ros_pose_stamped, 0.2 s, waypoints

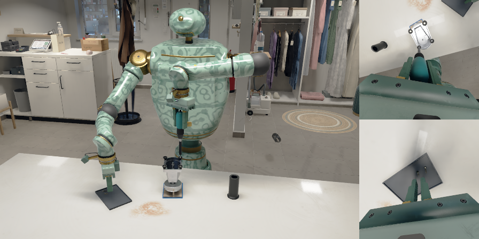R 539 -245 34, 0 0 -100, -89 -45 0, 10. L 408 23 279, 0 -1 -100, -49 -87 1, 34. Base. Camera 1554 244 735, -92 -18 -35, -19 98 0
right_pose: {position: {x: 0.5391, y: -0.2453, z: 0.0338}, orientation: {x: -0.851, y: 0.524, z: 0.002, w: 0.002}}
right_gripper: {position: 0.0097}
left_pose: {position: {x: 0.4083, y: 0.0230, z: 0.2790}, orientation: {x: 0.967, y: -0.255, z: -0.001, w: 0.004}}
left_gripper: {position: 0.0343}
base: {forward: 0.0000, left: 0.0000, turn_left: 0.000}

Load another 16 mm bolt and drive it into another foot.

right_pose: {position: {x: 0.5396, y: -0.2458, z: 0.0336}, orientation: {x: -0.851, y: 0.524, z: 0.002, w: 0.002}}
right_gripper: {position: 0.0098}
left_pose: {position: {x: 0.4084, y: 0.0232, z: 0.2791}, orientation: {x: 0.967, y: -0.256, z: -0.002, w: 0.002}}
left_gripper: {position: 0.0244}
base: {forward: 0.0001, left: -0.0005, turn_left: 0.000}
